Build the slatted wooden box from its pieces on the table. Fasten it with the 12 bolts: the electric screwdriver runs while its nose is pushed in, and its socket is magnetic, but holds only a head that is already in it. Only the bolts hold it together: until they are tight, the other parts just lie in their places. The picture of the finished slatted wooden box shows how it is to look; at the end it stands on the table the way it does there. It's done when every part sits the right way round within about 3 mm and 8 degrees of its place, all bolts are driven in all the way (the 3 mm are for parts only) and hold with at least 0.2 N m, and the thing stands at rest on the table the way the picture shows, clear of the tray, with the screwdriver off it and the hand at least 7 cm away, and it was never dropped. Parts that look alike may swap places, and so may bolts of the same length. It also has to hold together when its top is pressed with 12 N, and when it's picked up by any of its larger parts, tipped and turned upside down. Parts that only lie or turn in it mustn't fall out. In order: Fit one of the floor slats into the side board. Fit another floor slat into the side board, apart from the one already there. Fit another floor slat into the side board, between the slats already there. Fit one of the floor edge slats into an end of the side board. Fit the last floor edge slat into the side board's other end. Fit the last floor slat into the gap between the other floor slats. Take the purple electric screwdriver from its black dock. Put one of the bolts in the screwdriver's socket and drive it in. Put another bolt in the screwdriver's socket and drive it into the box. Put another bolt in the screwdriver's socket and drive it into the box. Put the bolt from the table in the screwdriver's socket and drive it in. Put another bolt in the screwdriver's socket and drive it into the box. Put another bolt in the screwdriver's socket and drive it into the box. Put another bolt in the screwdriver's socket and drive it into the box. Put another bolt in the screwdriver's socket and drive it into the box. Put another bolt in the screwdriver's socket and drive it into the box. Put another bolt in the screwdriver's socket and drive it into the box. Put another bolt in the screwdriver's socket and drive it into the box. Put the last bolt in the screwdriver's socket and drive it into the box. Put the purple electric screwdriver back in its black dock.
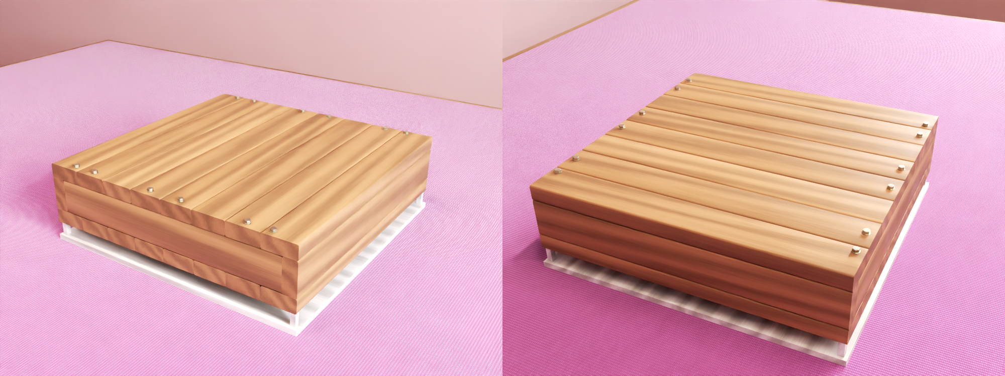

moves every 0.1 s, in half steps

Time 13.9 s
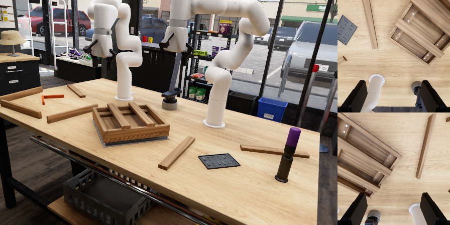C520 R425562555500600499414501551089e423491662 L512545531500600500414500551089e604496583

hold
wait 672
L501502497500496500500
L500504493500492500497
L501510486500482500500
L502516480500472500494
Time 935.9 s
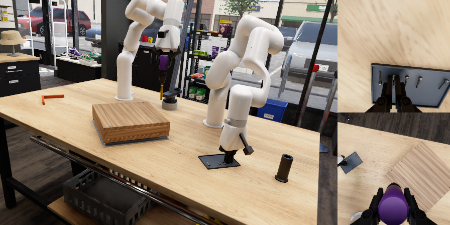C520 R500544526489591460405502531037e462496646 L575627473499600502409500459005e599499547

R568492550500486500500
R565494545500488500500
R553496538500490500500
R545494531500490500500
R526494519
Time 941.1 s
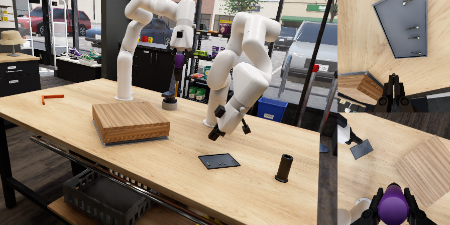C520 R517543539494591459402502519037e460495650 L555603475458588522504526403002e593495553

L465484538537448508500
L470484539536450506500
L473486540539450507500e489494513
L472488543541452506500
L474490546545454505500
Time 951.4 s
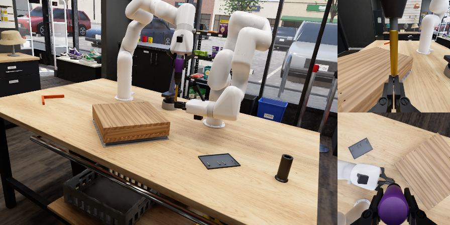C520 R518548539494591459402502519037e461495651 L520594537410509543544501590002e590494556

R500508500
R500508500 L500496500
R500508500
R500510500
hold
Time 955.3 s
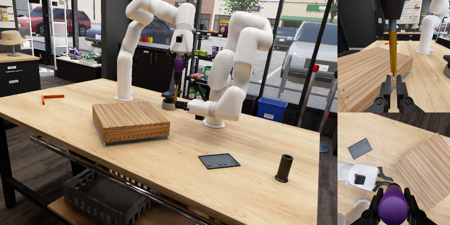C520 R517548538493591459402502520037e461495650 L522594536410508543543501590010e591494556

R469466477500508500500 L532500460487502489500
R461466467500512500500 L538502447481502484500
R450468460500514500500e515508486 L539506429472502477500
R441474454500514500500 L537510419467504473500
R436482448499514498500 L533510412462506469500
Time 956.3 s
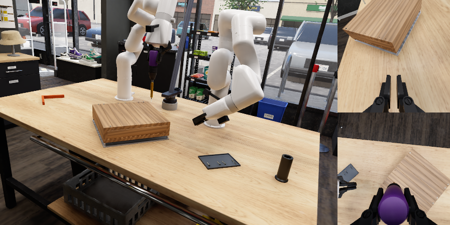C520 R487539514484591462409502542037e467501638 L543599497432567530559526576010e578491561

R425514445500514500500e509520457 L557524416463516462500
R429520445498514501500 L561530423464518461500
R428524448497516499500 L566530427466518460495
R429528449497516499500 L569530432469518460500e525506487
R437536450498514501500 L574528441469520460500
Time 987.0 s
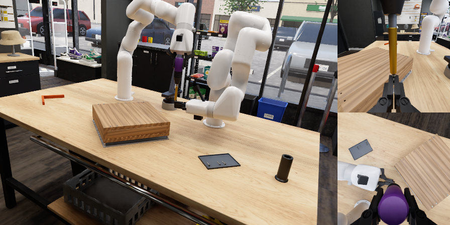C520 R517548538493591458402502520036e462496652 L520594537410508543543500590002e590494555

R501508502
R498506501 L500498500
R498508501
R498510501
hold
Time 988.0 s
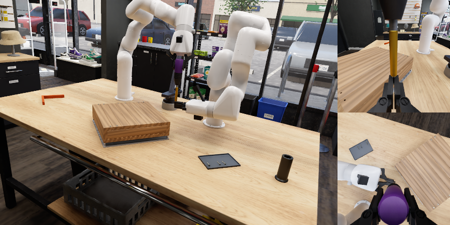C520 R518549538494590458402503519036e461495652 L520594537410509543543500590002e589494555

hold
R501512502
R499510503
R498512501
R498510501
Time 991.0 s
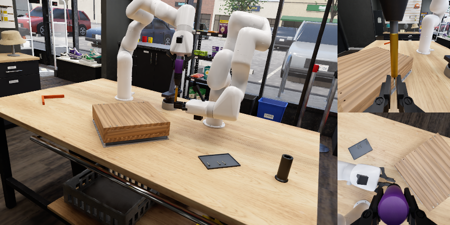C520 R518549539493590458402502519036e461495652 L520594537410509543544500590010e589494555

hold
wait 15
R500498500 L503498498
R500496500 L507496496
R498490497 L514496492
R490484492500502500500 L521498488496500500500
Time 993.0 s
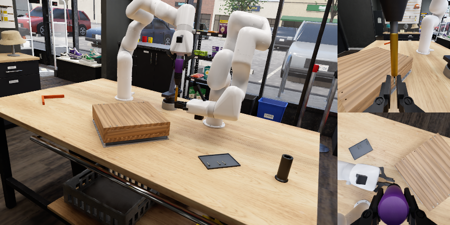C520 R518549539494590458402502519036e462495652 L521594536410509544544500590010e589494556

R483476484500506500500 L530500484487502501500
R474470473500508500500 L536500483476504503500
R462474465500510500500 L539500479465506505500
R451478455500512500500 L537502473455508504500
R442484447500514500500e520512476 L533504470447512504500
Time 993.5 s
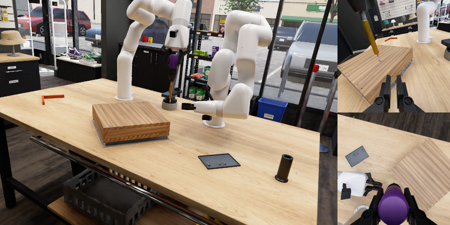C520 R509543531490591459404502527036e464497648 L530594531411517543546524585010e586492559

R436490441499514498500 L532508469440514506500
R429498438497514499500 L529508471439518507500
R424506434498516501500e520520460 L528510469436520506500
R430516435500516500500 L525512471438522505500
R434524437500516500500 L525512471439524504500
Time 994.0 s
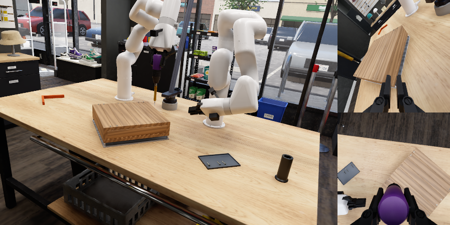C520 R492544515485591461408501540036e469502639 L538596523417537542555566551010e577491563

R433526440497516499500 L523512469442528505500
R441534445498514501500 L524512467442530505500
R451538455498512501500e514524466 L525512464442532505500
R459538467498510501500 L523512465444532504500
R467532476497508499500 L523514465444534504500
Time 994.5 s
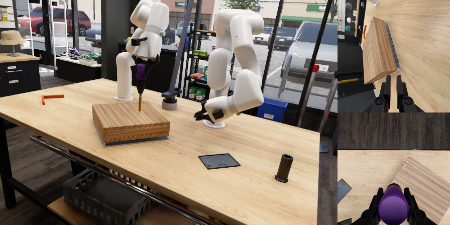C520 R477553502480591463414502551036e472507629 L544599514426555539558582495010e574491564

R475528485498506501500 L522514463445538503500
R489520493498504501500 L521514461447542502500
R497510499 L520514464449542501500
R496504500 L522514463449544501500
L522512463452544499500
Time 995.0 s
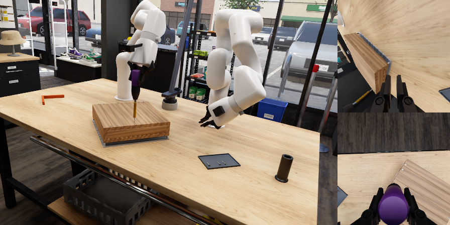C520 R474558499478590463416502554036e472508627 L550603505438571535543567439010e574491564

L520512464455546499500
L517512466456548496500
L517514466457550498500
L518512464458552497500
L520512464462552495500
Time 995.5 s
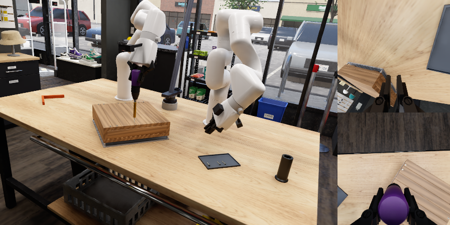C520 R474558499478590463416502553036e472508627 L555606496453583528508536407010e575491563

L520512464464554494500
L521512466465556493503
L523510465467558492503
L523510465470558493503
L523510465471558492503
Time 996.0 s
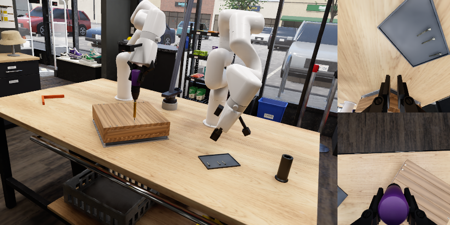C520 R474558499478590463416502553036e472508627 L561609486470593521460508409013e578491561

L520512464475560490494e521504488
L519510465477560488500
L519510465478560487500
L518508464481558488500e526506484
L518508468484552489500
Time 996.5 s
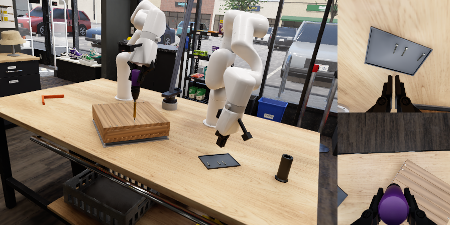C520 R474558499478590463416502553036e472508627 L566612477488599513418498442005e583493557

L516506472487544489500
L506504480490534492500
L507504489496522493500
L505500492497512495500
L503500498
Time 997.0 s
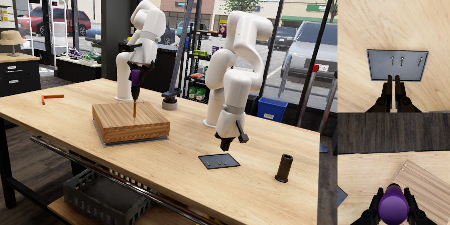C520 R474558499478590463416502553036e472508627 L569613472498600507406500467005e587494554

hold
hold
hold
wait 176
R501500502 L500508500
R501502502 L502520499
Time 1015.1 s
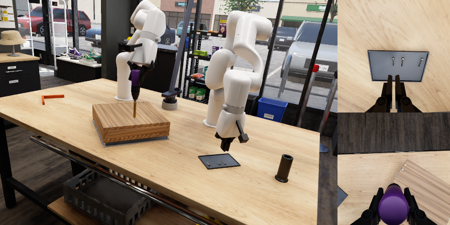C520 R474558499478590463416502553036e472508627 L569614472498600507406501467005e587494554

R501506502 L502536499
R501508502 L501548497
R501510502 L500550500
R502508499 L500540500
R499504498 L500526500
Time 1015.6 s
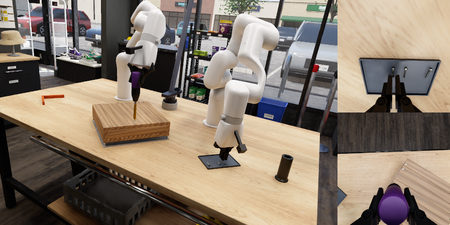C520 R474561500478590463415502553036e472508628 L569624472498600507406501467005e594498546

R499502498 L500516500
R499500498 L500508500
R498500497 L501502497
R498498497 L502502496
R496498498 L503502493
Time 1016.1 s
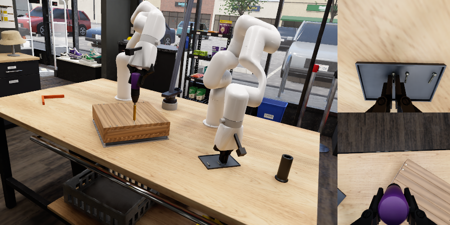C520 R473562499478590463416502553036e472509627 L570627471498600507406501467005e595499544

L502504496497500499500
L503504498495498499500
R500500500 L501504502492500498500
R501502502
R502502503 L499502503497500499500
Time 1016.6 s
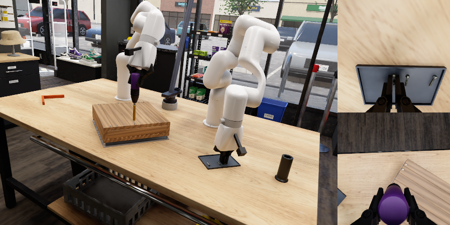C520 R473562499479590463416502554036e472509627 L570627471499600503406500467004e594499545

hold
hold
L500500500
hold
hold
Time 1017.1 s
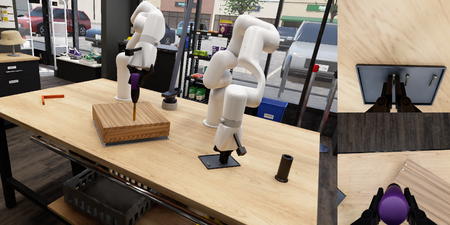C520 R473562499478590463416502554036e472509627 L570627471499600502406500467005e594498545

hold
hold
hold
hold
hold
R501500502 L500500500500500500495
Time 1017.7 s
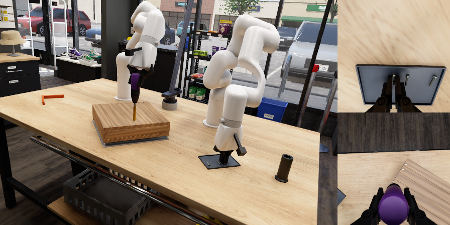C520 R473562499478590463416502553036e472509627 L570627471499600502406500467005e594498545

R501506502
R500510500
R502512499
R502508499
hold
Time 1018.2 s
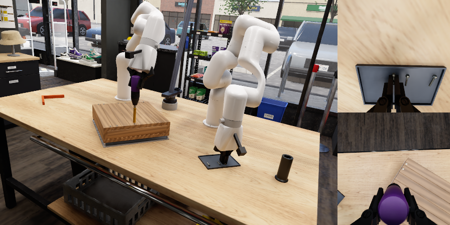C520 R474565499478590463416502554036e473509627 L570627471499600502406500467002e594498545

hold
hold
hold
hold
hold
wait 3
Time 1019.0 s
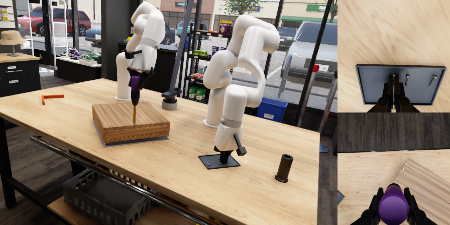C520 R474565499478590463416502554036e473509627 L570627471499600502406500467002e594498545

hold
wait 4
L500498500
R500500500 L500494500
R500504500 L500484500500498500500
R502508499 L499476503501494502500
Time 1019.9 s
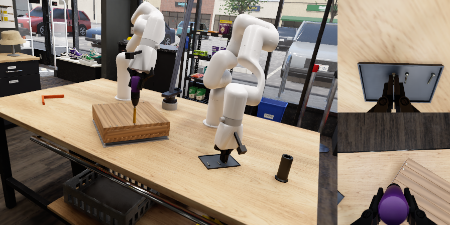C520 R474565499478590463416502553036e473509627 L570625471499600502406500466002e593498546

R500512500 L496466505502488503500
R500514500 L494460506506478506500
R500516500e508506502 L491456508508468509500
L489458513512458512500
R501514502 L485462518514450515500
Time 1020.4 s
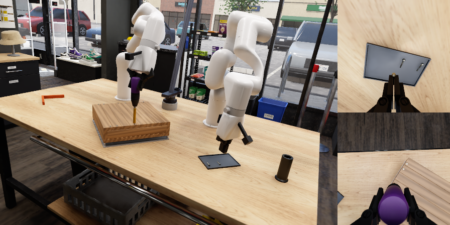C520 R474566499478590463416502553036e474510627 L568615474491599507419497442002e587494554

L482468525517446516500
L478474530519444516500
L473478533523444514500
R498514501 L476478533524442513500
L474478534526442512500
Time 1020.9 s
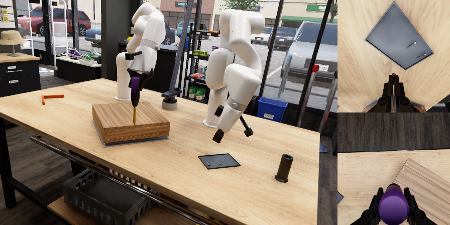C520 R474566499478590463415502553036e474510627 L561608482472595515459503409002e578491560

R501514502 L474482534528444511500
R501514502 L475484536531446509500
L475488536533446508500
L473490537533446508500
L473492540536448509500e481500507
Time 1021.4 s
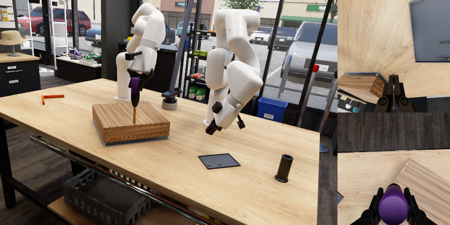C520 R474566499478590463415501553036e474510627 L555605490458588522501525403002e573491564

L471490537537452508500
R499514503 L472492538539452507500
L473492537540452504500
L474490534542454503500
R501514502 L474490534544456503500
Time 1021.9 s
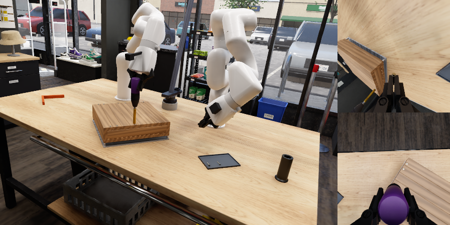C520 R474566499478590463415502553036e474509627 L547602501441575530541559431002e569491566

L475490539546458502500
L473490540549458503500
L473490537548462501500
L475492539549462500500
L472490535551464499500
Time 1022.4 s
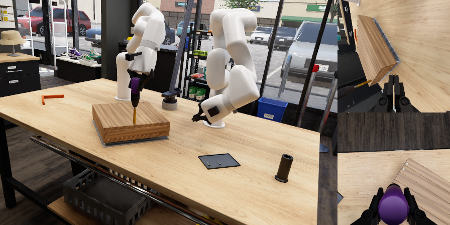C520 R474567499478590463415502553036e474510627 L541600510430562535557578475002e568491566

L472490535554466500500
R500514500 L474490534554468500500
L475492536556470499500
R501512502 L476494533555472497500
L472492536557474498500
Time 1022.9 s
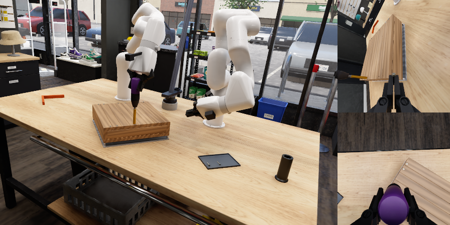C520 R474567499478590463415502553036e474510627 L533597520419543540557573537002e572491565

R502514503 L470492535558476495500
L472492536558480495500
L472494538559480497500
R501514502 L473494540561482496500
L473494540561484496500
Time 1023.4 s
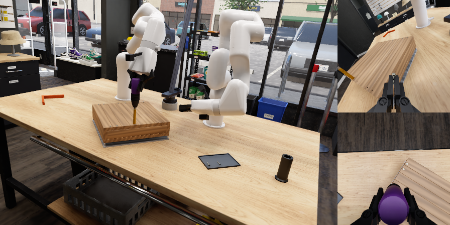C520 R474567499478590462415502553036e474510628 L526595529413524543549540578002e579491561

L476496533555488495500e548508478
L478498532553490496500
L481496523545492496500
L485496518535496495500
L491498512521498496500
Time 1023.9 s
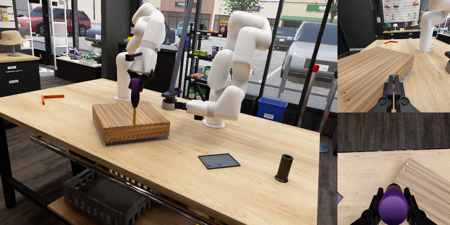C520 R474567499478590462416502553036e474510627 L521594536411510544544504590002e589494556

L495498508512498500500
hold
L500500500
hold
hold
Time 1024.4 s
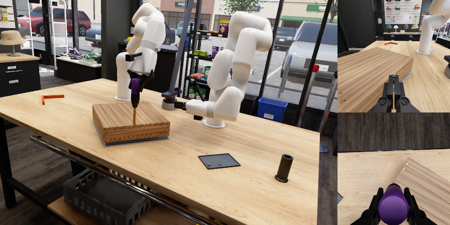C520 R474567499478590462416501553036e474510627 L520594537410508543543501590002e591494555

hold
hold
R502512503
hold
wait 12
R504508502
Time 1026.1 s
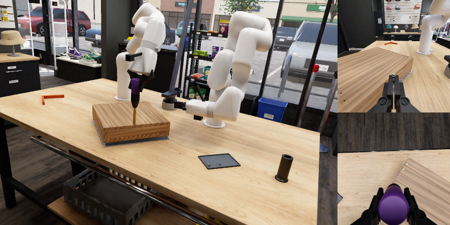C520 R474567499478590462416501553036e474510628 L520594537410508543543501590002e591494555

R504502502
R505490504
R509476506501498497500
R518454515502494496500
R529436525502492496500
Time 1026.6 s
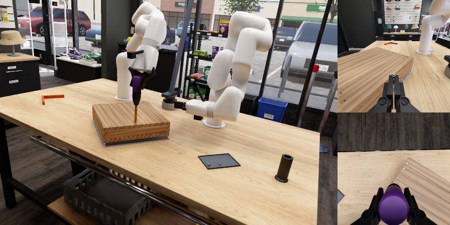C520 R476563501479590462414502552036e473508629 L520594537410508543543501590002e591494555

R534440533502490499500e491482527
R549450543503488501500
R559454551500486500500
R560460557500484500500
R564470559500484500500
